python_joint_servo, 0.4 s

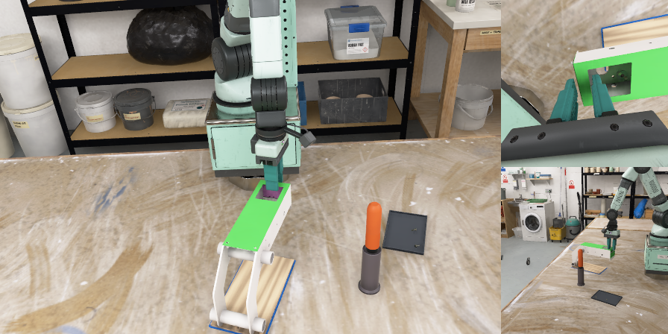R joints -27 25 -14 135 15 22 108, 319 57 946, 0 0 -100, 95 -30 0, 25. Camera 1247 88 1579, -84 -8 -54, -4 100 -8
arm.servo_j([-0.474, 0.428, -0.237, 2.362, 0.266, 0.377, 1.887])
arm.gripper.move(0.025)

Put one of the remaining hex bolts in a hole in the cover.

arm.servo_j([-0.510, 0.373, -0.276, 2.356, 0.233, 0.439, 1.918])
